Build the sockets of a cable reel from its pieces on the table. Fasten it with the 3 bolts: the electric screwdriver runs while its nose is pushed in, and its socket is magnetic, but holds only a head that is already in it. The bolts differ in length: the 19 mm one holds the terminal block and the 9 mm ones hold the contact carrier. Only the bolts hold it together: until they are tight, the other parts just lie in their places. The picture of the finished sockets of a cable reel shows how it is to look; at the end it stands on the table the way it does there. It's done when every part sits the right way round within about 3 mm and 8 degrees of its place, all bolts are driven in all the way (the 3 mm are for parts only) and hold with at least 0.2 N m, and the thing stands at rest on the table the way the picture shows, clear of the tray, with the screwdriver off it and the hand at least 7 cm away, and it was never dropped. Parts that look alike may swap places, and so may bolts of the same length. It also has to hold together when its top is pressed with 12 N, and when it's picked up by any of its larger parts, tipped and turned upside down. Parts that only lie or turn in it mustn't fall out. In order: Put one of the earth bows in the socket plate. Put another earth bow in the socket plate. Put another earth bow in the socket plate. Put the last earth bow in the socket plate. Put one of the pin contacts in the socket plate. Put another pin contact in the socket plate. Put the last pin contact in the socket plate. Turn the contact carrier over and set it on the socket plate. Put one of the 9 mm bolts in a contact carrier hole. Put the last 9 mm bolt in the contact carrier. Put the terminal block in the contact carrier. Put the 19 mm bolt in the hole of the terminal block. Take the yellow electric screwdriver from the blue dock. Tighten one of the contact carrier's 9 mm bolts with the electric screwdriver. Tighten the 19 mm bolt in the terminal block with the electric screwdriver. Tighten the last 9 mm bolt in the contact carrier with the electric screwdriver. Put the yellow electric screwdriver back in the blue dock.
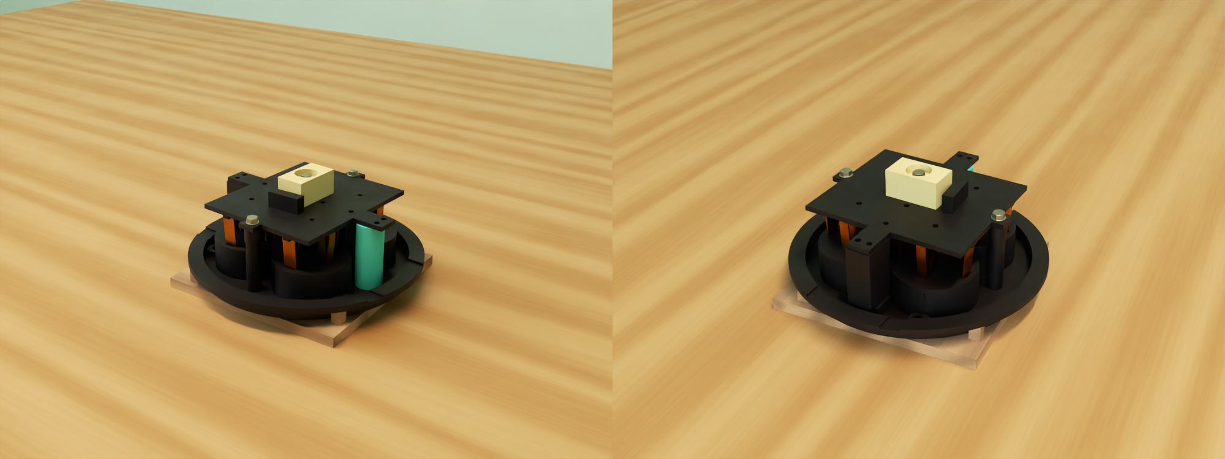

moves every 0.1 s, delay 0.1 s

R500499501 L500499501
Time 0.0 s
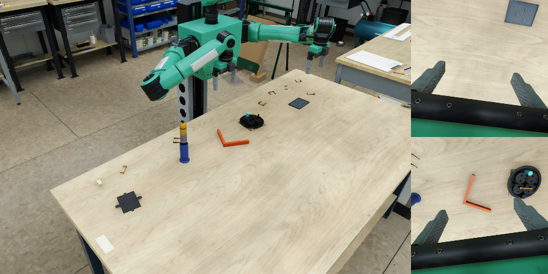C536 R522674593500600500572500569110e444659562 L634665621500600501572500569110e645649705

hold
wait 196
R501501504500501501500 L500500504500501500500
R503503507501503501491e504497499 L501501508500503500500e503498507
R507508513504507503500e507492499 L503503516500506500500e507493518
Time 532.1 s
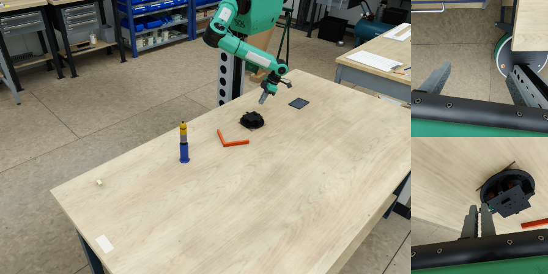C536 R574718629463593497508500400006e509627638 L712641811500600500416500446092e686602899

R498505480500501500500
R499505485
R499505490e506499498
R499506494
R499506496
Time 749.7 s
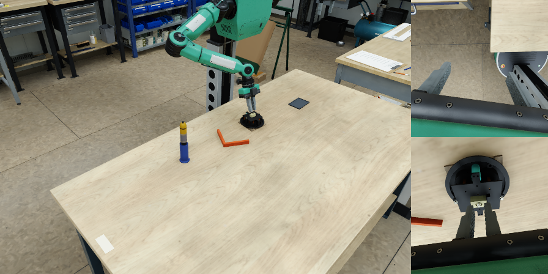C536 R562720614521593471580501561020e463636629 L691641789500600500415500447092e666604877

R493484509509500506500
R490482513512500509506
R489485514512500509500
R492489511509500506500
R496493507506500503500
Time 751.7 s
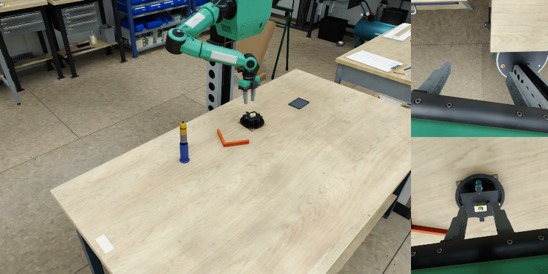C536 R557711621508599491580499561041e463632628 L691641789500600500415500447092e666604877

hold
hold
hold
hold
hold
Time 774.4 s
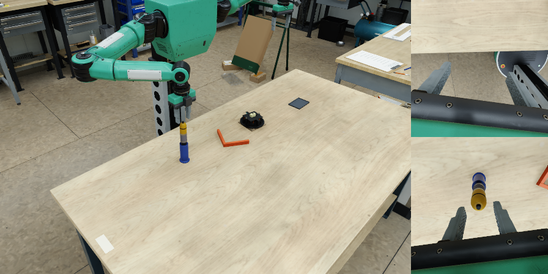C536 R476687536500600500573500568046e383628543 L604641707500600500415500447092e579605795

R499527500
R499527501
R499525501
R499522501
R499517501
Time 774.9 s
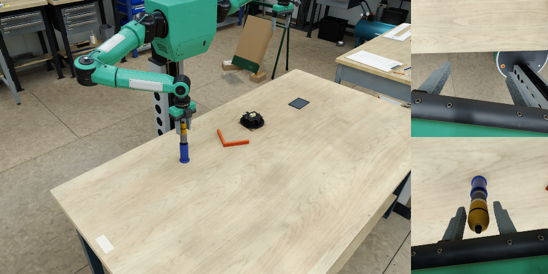C536 R476701536500600500573500568046e383632543 L604641707500600500415500447092e579605795

R499512501
R499508500
R499505500
hold
hold
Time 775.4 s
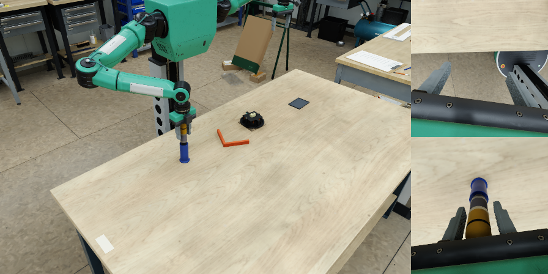C536 R475706536500600500573500568046e384634543 L604641707500600500415500447092e579605795

hold
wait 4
R499500501500500500492
hold
R499499500500500500496
hold
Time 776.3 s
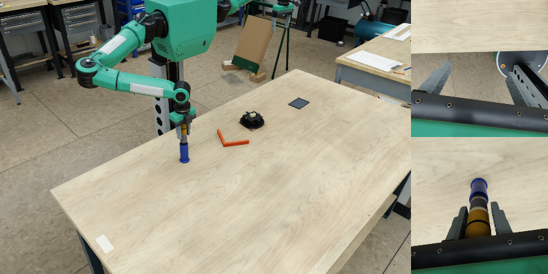C536 R475706536500600500573500568034e384634543 L604641707500600500415500447092e579605795

hold
R499499500500500500494
hold
R500499501500499500490
R500499501500499500490
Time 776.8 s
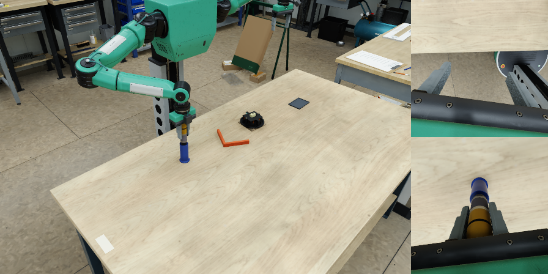C536 R475706535500600500573500568031e384634543 L604641707500600500415500447092e579605795

R500499501500500500490
hold
R500499501500500499500
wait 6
R500498501
R500496501
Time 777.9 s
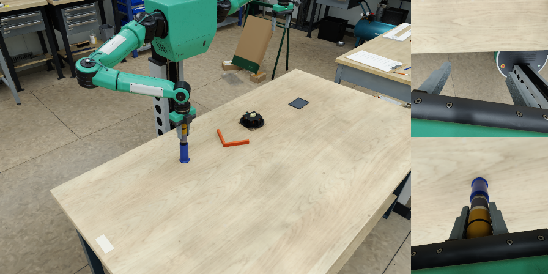C536 R475706535500600499573500569031e384634543 L604641707500600500415500447092e579605795

R500492502
R499487502
R499481501
R500476500e501491498
R500472501
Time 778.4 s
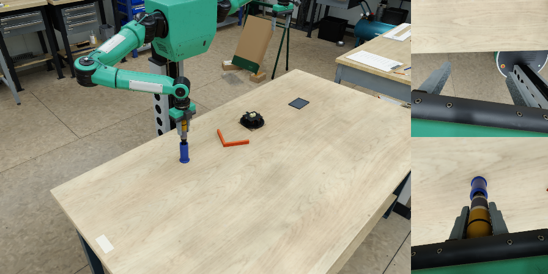C536 R475700536501600499573500569031e383633543 L604641707500600500415500447092e579605796

R499468501
R499467501
R499467501
R499468501
R499470501
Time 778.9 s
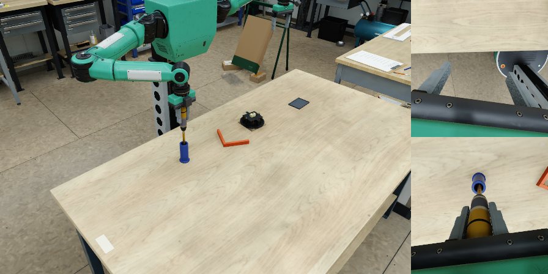C536 R475684536501600499573500569031e382628543 L604641707500600500415500447092e579605795

R499477500
R499484500
R499491500
hold
hold
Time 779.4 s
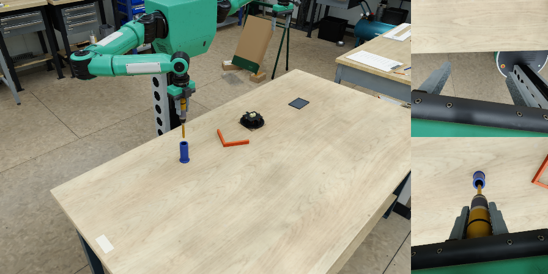C536 R475676536501600499573500569031e382626543 L604641707500600500415500447092e579605795

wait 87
R500499502
R504499505500499500500
R508500509500498500500
R515501515500497500500
R521501522500495500500
R528501528500494500500e531504489
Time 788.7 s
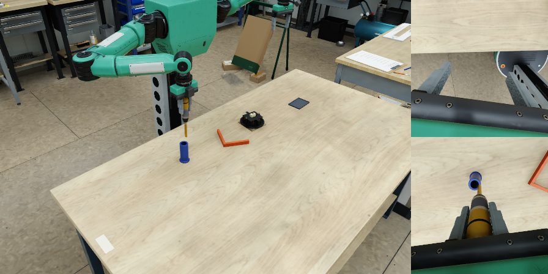C536 R479676539501600500571500570031e386627541 L604641707500600500415500447092e579605795

R532500532500493500500 Le501498499
R534500534500492500500e541505488
R533500535500492499500
R534498534500493499500
R534499533500493500500
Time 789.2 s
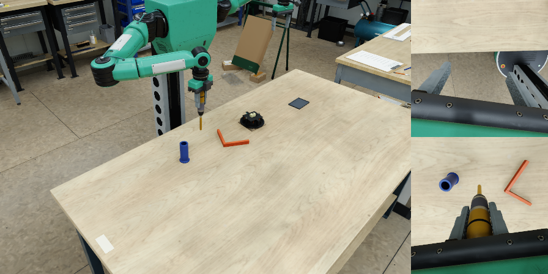C536 R496677555500600499561500579031e405629535 L604641707500600500415500447092e579604796

R534499533500492500500
R534500535500492499500
R533500534500493499500
R531500532500493500500
R530501530500493500500
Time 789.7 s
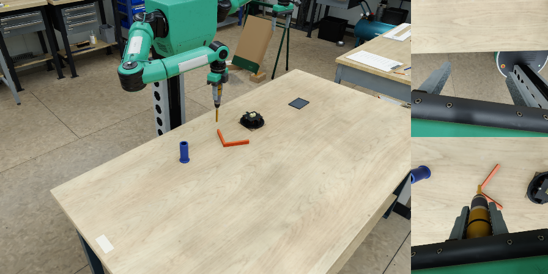C536 R515678573501600499550500587031e431633534 L604641707500600500415500447092e579604796

R529502528500493499500
R526505526500494499500e538502508
R522506525500495499500
R521507523500496500500
R521507522500496500500
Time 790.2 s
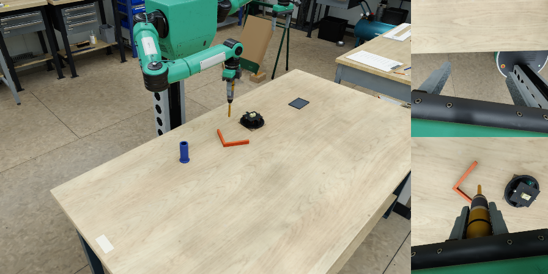C536 R530680588501600499540500592031e452635537 L604641707500600500415500447092e579605796

R521508521500495499500
R520507520500495499500
R517507518500496500500
R513506515500497500500
R509503510
